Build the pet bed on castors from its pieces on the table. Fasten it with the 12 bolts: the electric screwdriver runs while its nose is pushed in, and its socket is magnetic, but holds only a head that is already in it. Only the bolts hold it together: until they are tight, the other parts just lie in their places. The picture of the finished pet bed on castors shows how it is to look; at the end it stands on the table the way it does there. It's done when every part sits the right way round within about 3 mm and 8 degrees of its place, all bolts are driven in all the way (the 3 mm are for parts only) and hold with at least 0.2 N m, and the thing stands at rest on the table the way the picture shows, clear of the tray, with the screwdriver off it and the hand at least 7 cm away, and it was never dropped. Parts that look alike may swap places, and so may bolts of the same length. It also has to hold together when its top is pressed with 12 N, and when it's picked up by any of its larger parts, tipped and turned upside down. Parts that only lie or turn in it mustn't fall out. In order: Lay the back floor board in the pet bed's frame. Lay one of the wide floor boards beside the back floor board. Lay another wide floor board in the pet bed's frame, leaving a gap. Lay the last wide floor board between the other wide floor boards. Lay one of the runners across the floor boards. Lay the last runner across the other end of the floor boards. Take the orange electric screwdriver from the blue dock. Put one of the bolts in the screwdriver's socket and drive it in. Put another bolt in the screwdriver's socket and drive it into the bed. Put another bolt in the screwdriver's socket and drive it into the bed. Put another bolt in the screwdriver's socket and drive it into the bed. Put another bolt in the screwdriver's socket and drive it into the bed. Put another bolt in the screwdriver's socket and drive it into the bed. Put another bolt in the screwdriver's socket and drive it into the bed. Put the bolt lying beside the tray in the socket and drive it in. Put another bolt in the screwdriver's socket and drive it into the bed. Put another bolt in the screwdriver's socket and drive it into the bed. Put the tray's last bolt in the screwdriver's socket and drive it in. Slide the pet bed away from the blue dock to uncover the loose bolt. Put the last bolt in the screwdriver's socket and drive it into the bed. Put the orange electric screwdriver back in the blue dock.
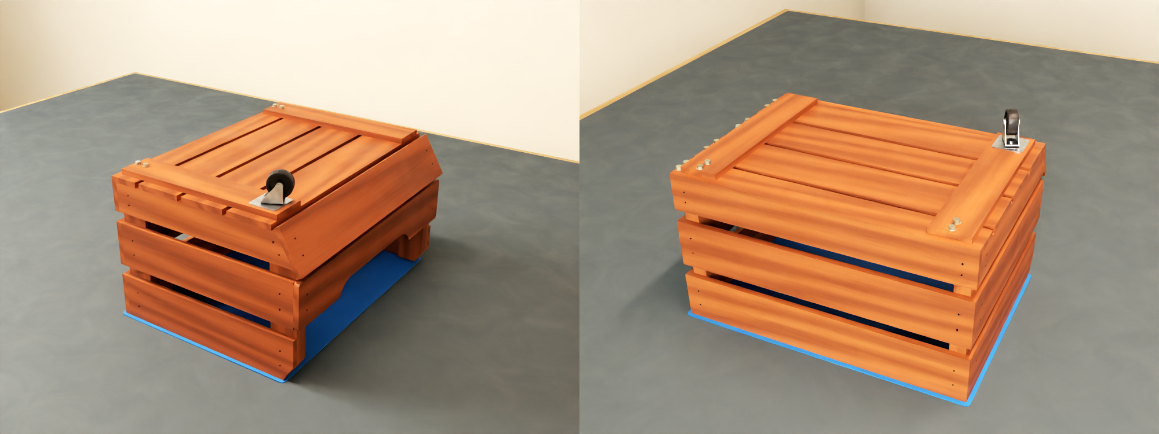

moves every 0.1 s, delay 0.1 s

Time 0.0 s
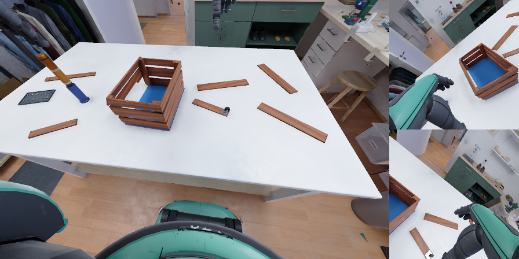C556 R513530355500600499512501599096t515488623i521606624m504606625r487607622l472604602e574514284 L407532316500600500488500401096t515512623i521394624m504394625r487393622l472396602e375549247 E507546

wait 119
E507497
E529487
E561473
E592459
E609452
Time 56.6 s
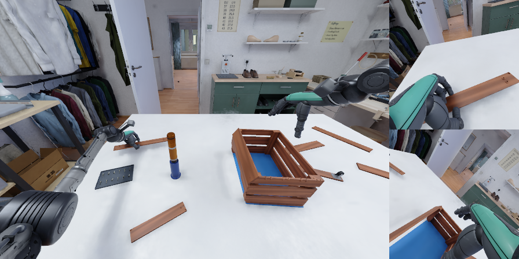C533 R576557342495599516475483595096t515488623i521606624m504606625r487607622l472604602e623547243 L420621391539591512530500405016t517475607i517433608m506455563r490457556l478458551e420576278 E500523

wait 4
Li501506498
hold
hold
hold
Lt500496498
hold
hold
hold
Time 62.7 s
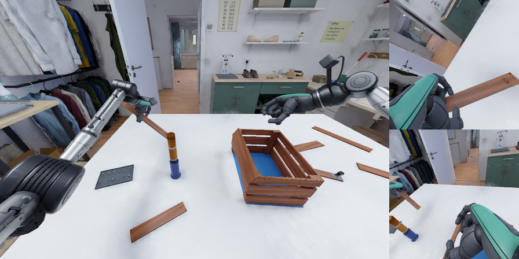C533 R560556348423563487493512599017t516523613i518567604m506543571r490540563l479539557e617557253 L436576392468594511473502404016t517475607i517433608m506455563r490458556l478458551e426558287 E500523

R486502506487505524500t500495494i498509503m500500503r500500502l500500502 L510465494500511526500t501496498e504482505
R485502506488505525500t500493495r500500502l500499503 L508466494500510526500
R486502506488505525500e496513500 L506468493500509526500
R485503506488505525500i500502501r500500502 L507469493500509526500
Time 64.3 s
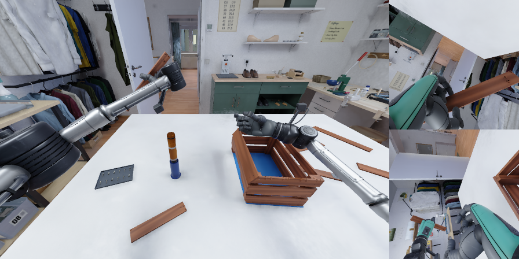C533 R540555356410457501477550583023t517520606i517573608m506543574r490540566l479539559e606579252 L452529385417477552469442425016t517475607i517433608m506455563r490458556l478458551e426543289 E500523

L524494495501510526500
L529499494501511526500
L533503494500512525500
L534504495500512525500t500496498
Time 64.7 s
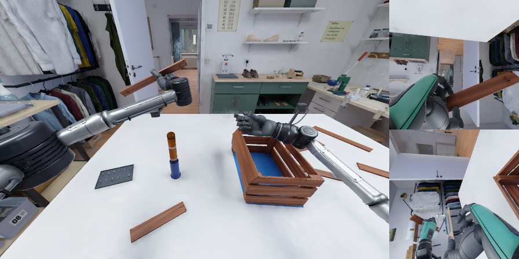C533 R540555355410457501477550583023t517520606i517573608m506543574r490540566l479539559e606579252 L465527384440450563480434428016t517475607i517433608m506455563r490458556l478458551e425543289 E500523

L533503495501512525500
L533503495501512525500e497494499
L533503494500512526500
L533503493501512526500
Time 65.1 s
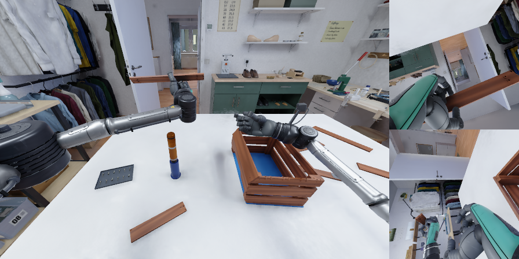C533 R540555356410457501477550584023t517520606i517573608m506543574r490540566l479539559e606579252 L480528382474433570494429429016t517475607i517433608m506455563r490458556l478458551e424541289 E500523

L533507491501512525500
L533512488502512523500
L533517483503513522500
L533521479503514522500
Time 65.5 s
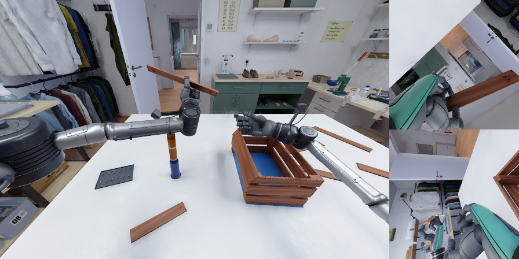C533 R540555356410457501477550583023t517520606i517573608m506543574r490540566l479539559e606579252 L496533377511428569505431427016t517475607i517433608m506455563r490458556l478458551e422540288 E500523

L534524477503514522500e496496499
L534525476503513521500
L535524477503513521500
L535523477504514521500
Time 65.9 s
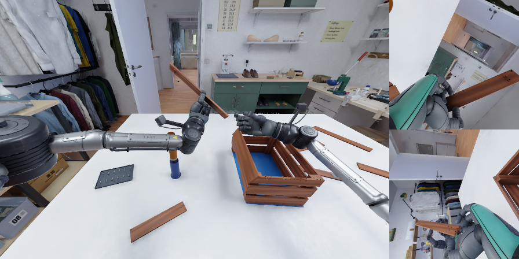C533 R540555355410457501477550583023t517520606i517573608m506543574r490540566l479539559e607579252 L511543367545434560511437423016t517475607i517433608m506455563r490458556l478458551e422539288 E500523

L534523477504514521500
R499500499 L533523477503514521500
L534522477503513521500e509488502
L532521478503512519500t501496497
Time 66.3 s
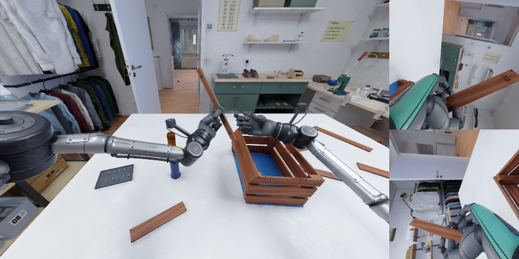C533 R540555355410457501477550584023t517520606i517573608m506543574r490540566l479539559e607579252 L527554356573449545513445417016t517475607i517433608m506455563r490458556l478458551e424536289 E500523

L524516484502509514500
L515510490501506509500
L506504495501503505500t500496498
hold
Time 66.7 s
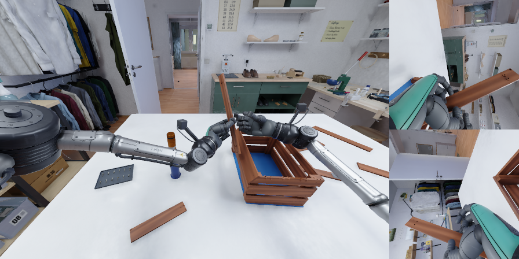C533 R540555355410457501477550583023t517520606i517573608m506543574r490540566l479539559e606579252 L534559351584460537513449415016t518475606i517433608m506455563r490458556l478458551e427534289 E500523

L500499500
hold
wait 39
Lt499496497
R498499499500499499500
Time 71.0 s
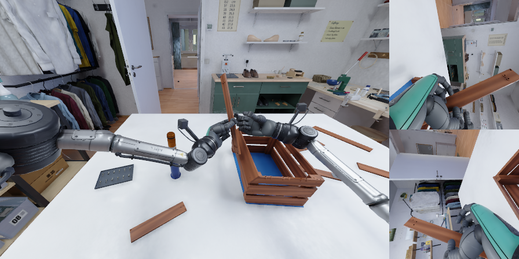C533 R540555355410457501477550583023t517520606i517573608m506543574r490540566l479539559e607579252 L534559351584460536513449415016t517475607i517433608m506455563r490458556l478458551e427534289 E500523

R494499498500498498500
R489499497500497497500e501494504
R485499496500497497500
R486499496500497497500
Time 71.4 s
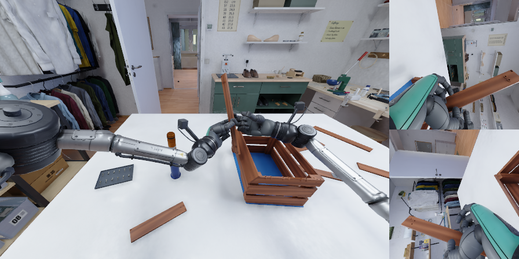C533 R536555354408460498476551583023t517520606i517573608m506543574r490540566l479539559e607578253 L534559351584460536513449415016t517474606i517433608m506455563r490458556l478458551e427534289 E500523

R487500497500497498500
R490499498
R493500498
R496500498
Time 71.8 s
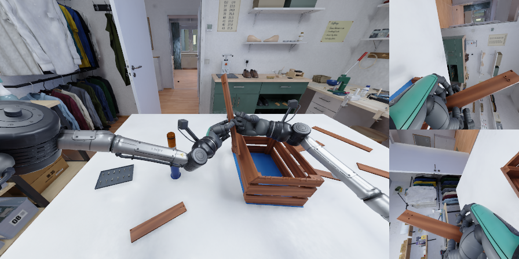C533 R531555353408462495474551582023t517520606i517573608m506543574r490540566l479539559e606578254 L534559351584460536513449415016t517474606i517433608m506455563r490458556l478458551e427534289 E500523

R497500498
hold
hold
hold
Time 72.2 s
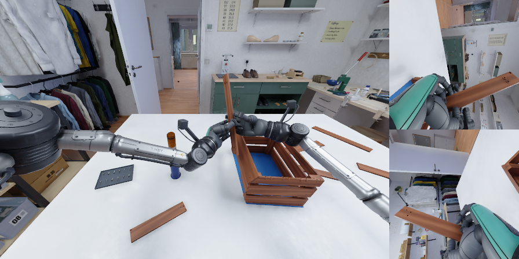C533 R531555353408462495475551582023t517520606i517573608m506543575r490541566l479539559e606578254 L534559351584460536513449415016t517474606i517433608m506455563r490458556l478458551e427534289 E500523

hold
Rm500500501r499501500
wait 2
Rt500501500i500499500
Rt500505500i500495500
Lt501496498
Ri501495500
Rt501502500i501496500
Rt500499499i500498499m500500499
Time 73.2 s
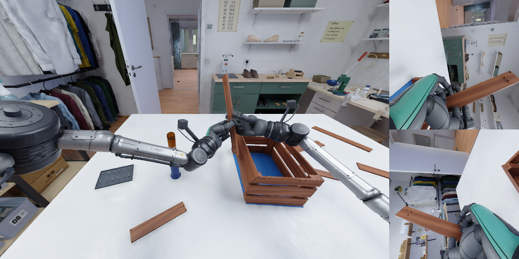C533 R531555353408462495475551582017t517524606i517569608m506543575r490541566l479539559e606578254 L534559351584460536513449415016t517474607i517433608m506455563r490458556l478458551e427534289 E500523

Rt500501499i500497498m500500497r500500498l500500499
Rt500503499i501495498r500500497l501500497
Rt500504499i501496498m500500497
Rt500505499i501494499m500500497r500500497
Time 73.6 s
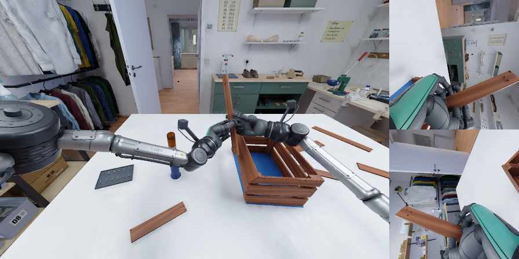C533 R531555353408462495475551582016t517524606i517568607m506543572r490540564l479539558e606578254 L534559351584460536513449415016t518475607i517433608m506455563r490458556l478458551e427534289 E500523

Rm500500497r500500497l501500497
Rm500500497
Rt500505498m500500497r500500497
Rm500500497r500501497l500500498
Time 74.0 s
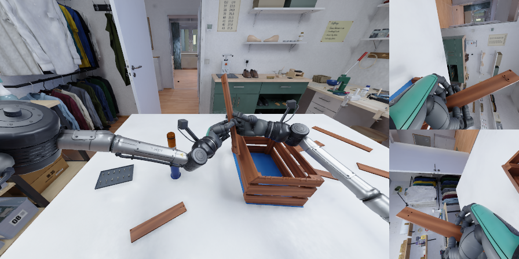C533 R531555353408462495475551582016t517525607i517567608m506544568r490540561l479539555e606578254 L534559351584460536513449415016t518475607i517433608m506455563r490458556l478458551e427534289 E500523

Rm500500497l500500498
Rm500500497r500501497l500501498
Rr500501498
Rm500501498l500501499 Li501505499
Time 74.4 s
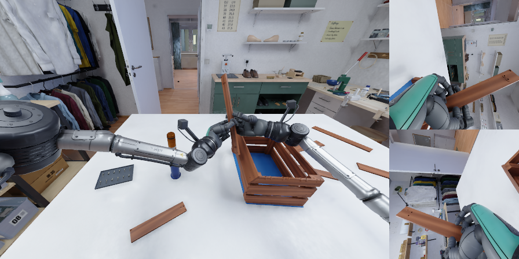C533 R531555353408462495475551582016t517525607i517568608m506544565r490541558l479540552e606578254 L534559351584460536513449415016t518475607i517433608m506455563r490458556l478458551e427534289 E500523

Rr500501499l500501499
Rr500501499 Lt499495497
Rl500501499
Rr500501499
hold
Lt500497498i500503499
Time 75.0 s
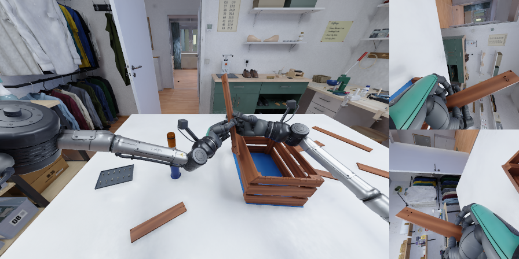C533 R531555353408462495475551582016t517525607i517568608m506545563r490543556l478542551e606578254 L534559351584460536513449415016t517474607i518433608m506455563r490458556l478458551e427534289 E500523

Lt500499500i500501500
Lt500501500i500499500
Lt500502500i500499500
Lt500503500i500498500
Lt500503500i500497500
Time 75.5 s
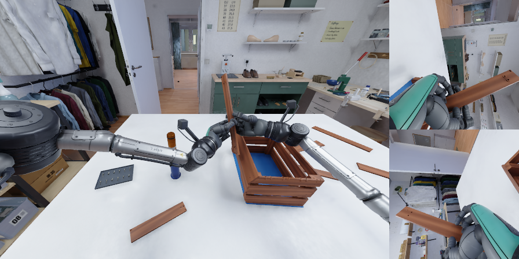C533 R531555353408462495475551582016t517525607i517568608m506545563r490543556l478542551e606578254 L534559351584460536513449415018t517476607i517432608m506455563r490458556l478458551e427534289 E500523

Lt499504500i499494500m500501503r500501502l500501502
Li499493500m500502507r500503503l500501503
Ri501494497 Lm500502508r500502506l501503504
Li499496500m500501507r500501504l501501505
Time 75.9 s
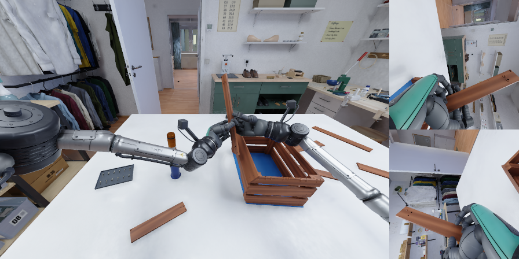C533 R531555353408462495475551582016t517525607i517568608m506545563r490543556l478542551e606578254 L534559351584460536513449415024t516480607i517426607m506457569r490460560l478460554e427534289 E500523

Lm500499505r500500503
Lm500499503r500500502l500500503
L499500499i499499501r500500502
L498500499i499500501m500500501r500500502l500500502
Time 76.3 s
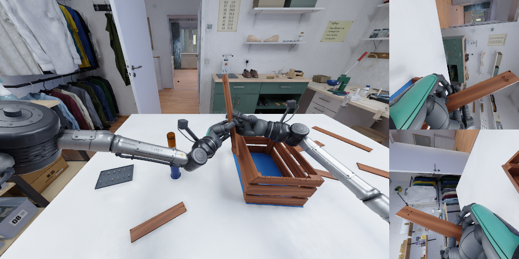C533 R531555353408462495475551582016t517525607i517568608m506545563r490543556l478542551e606578254 L534559351584460536513449415025t516480607i516424607m506456573r490460563l478461558e427534289 E500523

L496500499r500500502
L492500497i500501500r500500502
L486500495i500502500
L481500493
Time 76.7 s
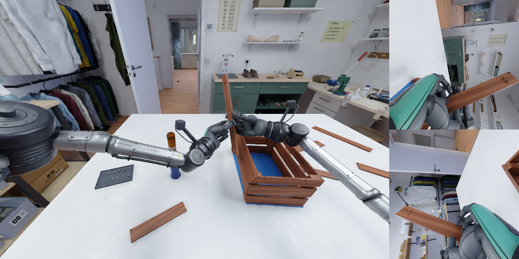C533 R530555353408462495474551582016t517525607i517568608m506545563r490543556l478542551e606578254 L531560350584461536513449415025t516480607i516425608m506456574r490460566l478461559e424534288 E500523

L479501493
L483501495
L489500497
hold
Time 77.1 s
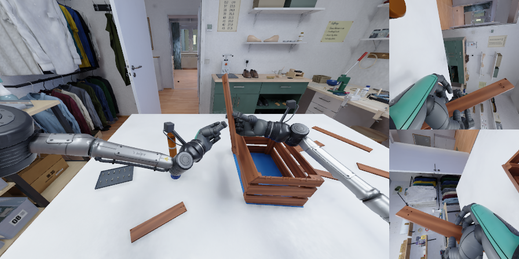C533 R530555353408462495475551582016t517525607i517568608m506545563r490543556l478542551e606578254 L524560348584460536513449415024t516480607i516426608m506456574r490460566l478461559e417533286 E500523

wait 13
Ri501494498
hold
hold
hold
hold
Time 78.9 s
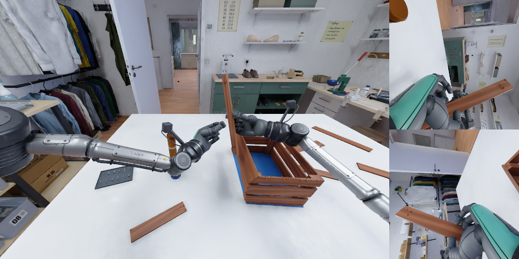C533 R530555353408462495475551582016t517525607i518568608m506545563r490543556l478542551e606578254 L524560348584460536513449415024t516480607i516426608m506456574r490460566l478461559e417533286 E500523

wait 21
R501498500498500500500 L498498500499500498500
R503494502495501502500 L496496502497499495500
R505489505489501504500 L493493505495497490500
R508483508483501506500 L490489507492495484500e497506499
R511479511478501507500 L487486509489494479500
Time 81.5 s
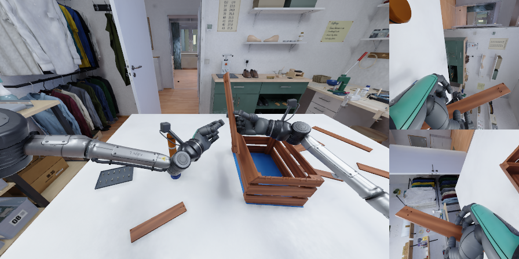C533 R532552354409458500473559576016t517525607i518568608m506545563r490543556l478542551e608574255 L522558350579454541510444418024t516480607i516426608m506456574r490460566l478461559e416535286 E500523

R513476512476502508500 L486483510488493477500
R512479511476502506500 L485483511488492477500
R512481509476502504500 L486483511488493477500
R511491505478502499500 L486483511488493477500
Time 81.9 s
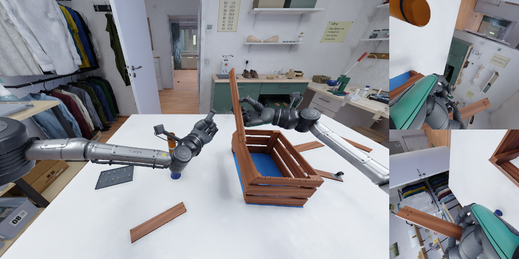C533 R537543360414453518468579553016t517525607i518568608m506545563r490543556l478542551e611565258 L515551355556440557497429429024t516480607i516426608m506456574r490460566l478461559e414539285 E500523

R510505500482502491500 L484483511488493476500
R509518496485502483500 L483484510488492476500e498503500
R508524493487502479500e508477498 L481488509488492476500
R508527492487501477500 L480492508489492477500
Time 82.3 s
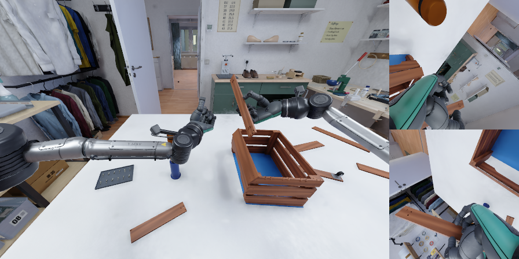C533 R541547360409473531483593532016t517525607i518568608m506545563r490543556l478542551e614556257 L507544360528438573478422442024t516480607i516426608m506456574r490460566l478461559e413541285 E500523

R508527492488501476500 L477495508489492477500
R510528492489502476500 L475498507489492477500
R514523493491502476500 L475497507489492476500
R521517493493503475500 L476497507489492476500
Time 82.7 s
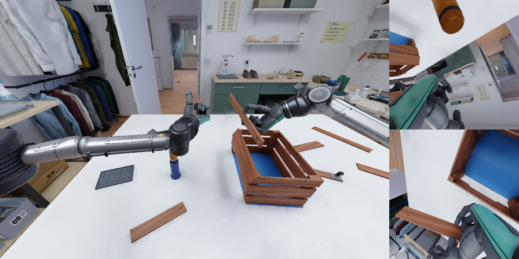C533 R545561357407510535516597516016t517525607i518568608m506545563r490543556l478542551e615550258 L496543364499446584458424451024t516480607i516426608m506456574r490460566l478461559e411545284 E500523

R528512493495504474500 L476496507489492476500
R534508492497504473500 L475497506490492477500
R536507492498504473500 L475498505490492477500
R536507492499504473500 L475500503490491476500
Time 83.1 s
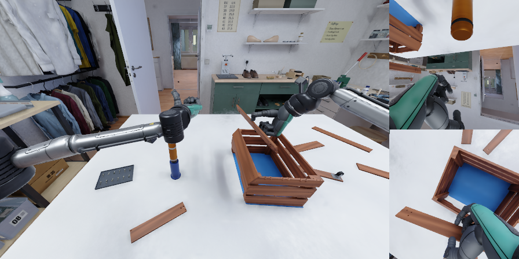C533 R558567354419545538551585508016t517525607i518568608m506545563r490543556l478542551e616545258 L485543367473465590438435456024t516480607i516426608m506456574r490460566l478461559e408547282 E500523

R535508492499504473500 L475502502490491476500e492502496
R534508493498504473500e501491499 L475505500490490476500
R534509493498504473500 L474505499490490476500
R534508493499503473500 L473504498490490476500
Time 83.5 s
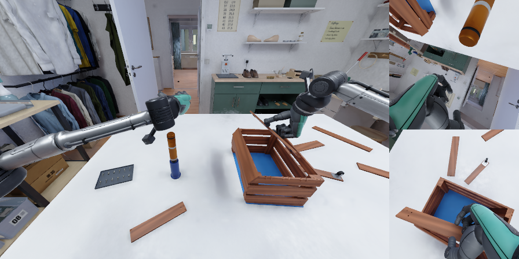C533 R574572351445573541580560502016t517525606i518568608m506545563r490543556l478542551e617542256 L474545367453491588424452455024t516480607i516426608m506456574r490460566l478461559e404548279 E500523

R533511492498503473500 L473505498490490477500
R533510493498504473500 L473504499490490477500
R533510494498504473500 L473506499490490476500
R530512494498504475500 L474506496490490476500
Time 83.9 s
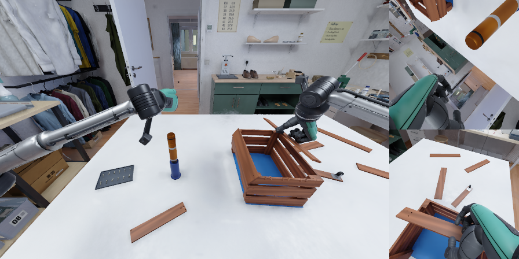C533 R590577348478589541597525496016t517525606i518568608m506545563r490543556l478542551e617542256 L462548367443522580418473449024t516480607i516426608m506456574r490460566l478461559e399551276 E500523

R525514495499503479500 L475505493491489477500
R517517496499502485500 L475504491491488477500
R509519497499501492500 L475506490491488477500
R502518499 L475506490491489477500
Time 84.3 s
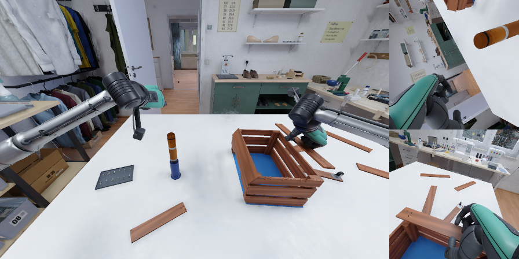C533 R601583347504592540600499492016t517525606i518568608m506545563r490543556l478542551e617544256 L451552363445551565421493439024t516480607i516426608m506456574r490460566l478461559e394552271 E500523

R500513500 L474506490490489477500
R500507500 L474505489490488477500
L475504488491487477500
L476503486491487477500
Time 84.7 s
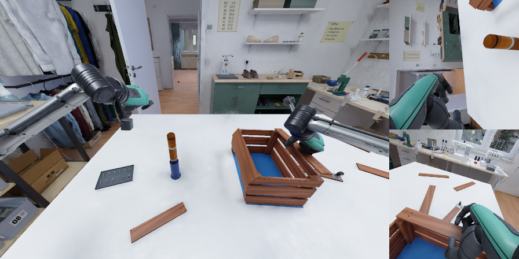C533 R601588346505592539600498492016t517525606i518568608m506545563r490543556l478542551e617545256 L441555358457576548433509426024t516480607i516426608m506456574r490460566l478461559e389554265 E500523

L476501484491488477500e484497480
Rt501505498e500496500 L476500483491488478500
L476500482491487478500
L477499481491487478500
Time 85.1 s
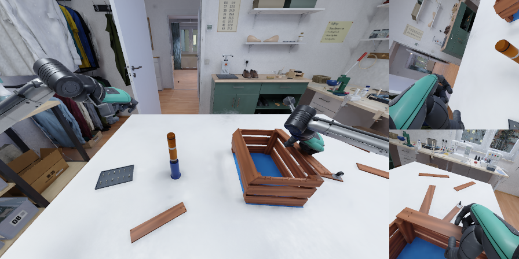C533 R601588347505592540600498492016t517525606i518568608m506545563r490543556l478542551e617544256 L432557351478592531452518414024t516480607i516426608m506456574r490460566l478461559e382553255 E500523

L477501482491488479500
L481500485493490483500
L486501489495493488500
L492500493496496493500
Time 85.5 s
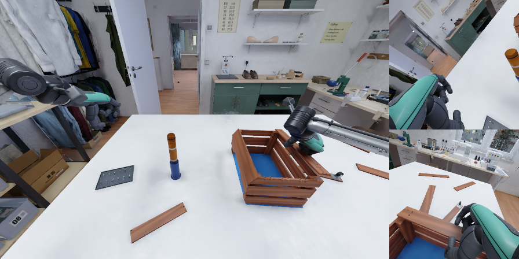C533 R601588347505592539600498492016t518525606i518568608m506545563r490543556l478542551e617545256 L424557344500598519472518406024t516480607i516426608m506456574r490460566l478461559e377551246 E500523

hold
R500500500 L499500500499500499500
L500500500
hold
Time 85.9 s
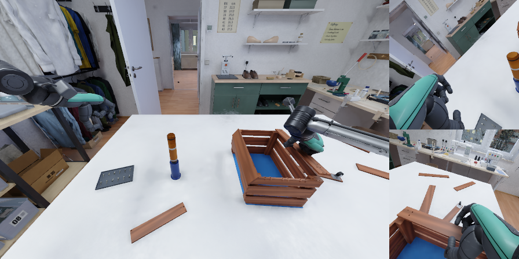C533 R601588347505592539600498492016t518525606i518568608m506545563r490543556l478542551e617545256 L423558343505599516475517405024t516480607i516426608m506456574r490460566l478461559e376551245 E500523

Rt500504498
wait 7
Rt499504498
hold
hold
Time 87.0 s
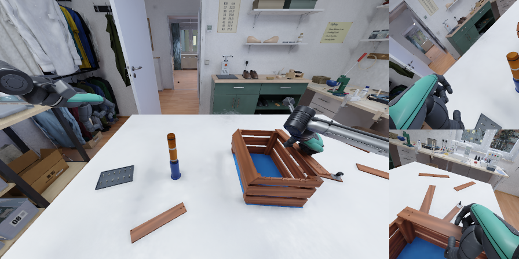C533 R601588347505592539600498492016t517525606i518568608m506545563r490543556l478542551e617545256 L423557342505599516474517405024t516480607i516426608m506456574r490460566l478461559e376550245 E500523

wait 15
Rt500504498
hold
hold
hold
hold
hold
hold
hold
hold
R499501500501500499500
R498503501502500499500
R497506501503500499500
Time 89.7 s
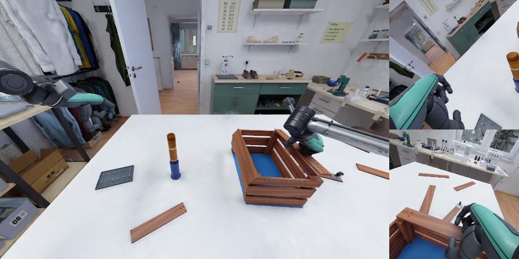C533 R601589347505591540600497492016t517525606i518568608m506545563r490543556l478542551e617545257 L423557343505599516474517405024t516480607i516426608m506456574r490460566l478461559e376550245 E500523

R497506500503500499500
R498505500
R499503500501499500500
R499502501501499500500
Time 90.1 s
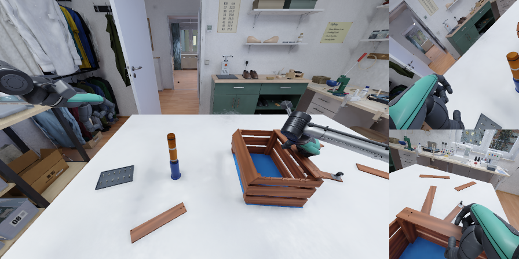C533 R600591347506590543600497492016t517525606i518568608m506545563r490543556l478542551e617546256 L423557342505599516474517405024t516480607i516426608m506456574r490460566l478461559e376551245 E500523

R499502500
hold
R499500499
R500500498
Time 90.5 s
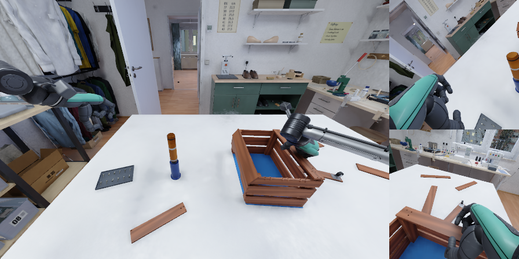C533 R600592347506590544600497493016t517525606i518568608m506545563r490543556l478542551e617546256 L423557342505599516474517405024t516480607i516426608m506456574r490460566l478461559e376551245 E500523

hold
R502500499
hold
R501500501
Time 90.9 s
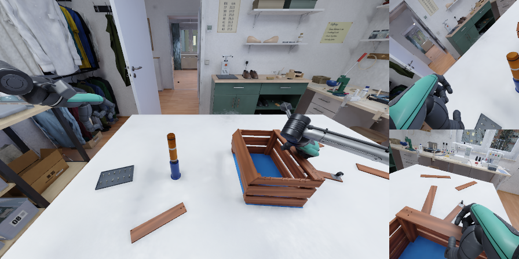C533 R600592347506590544600497493016t517525606i518568608m506545563r490543556l478542551e617546256 L423557343505599516474517405024t516480607i516426608m506456574r490460566l478461559e376551245 E500523

hold
R500500501
R499500501
R498499500
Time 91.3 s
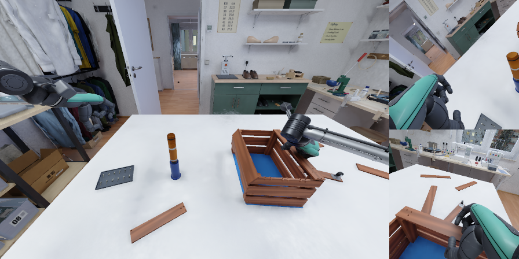C533 R600592347506590544600497493016t517525606i518568608m506545563r490543556l478542551e617546256 L423557342505599516474517405024t516480607i516426608m506456574r490460566l478461559e376550245 E500523

R499500499
R500500498
hold
R501500499
